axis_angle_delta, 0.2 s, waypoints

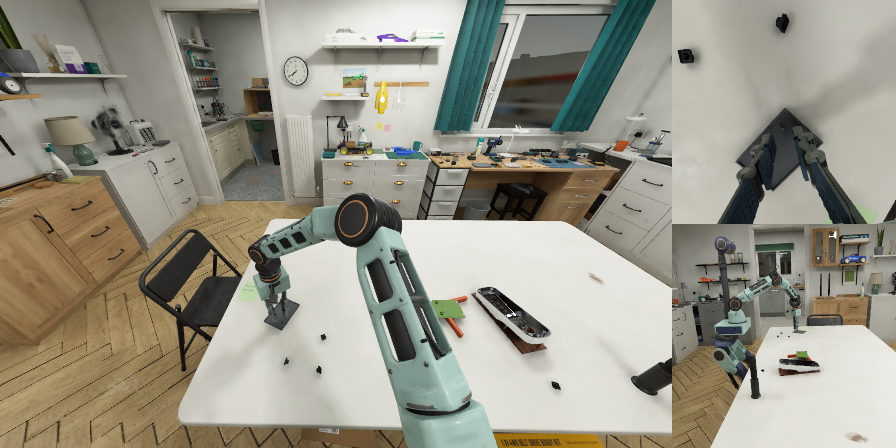R 489 340 46, -1 -1 -100, -55 84 0, 25. Base. Head 1 33. Camera 9 137 725, 84 1 -54, 1 -100 0

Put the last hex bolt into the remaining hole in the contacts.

position: 0.1 -0.1 -0.2; rotation: 0.78 -0.47 -0.41 0.4
base: 0.0 0.0 0.0
head: 0.0 -0.1
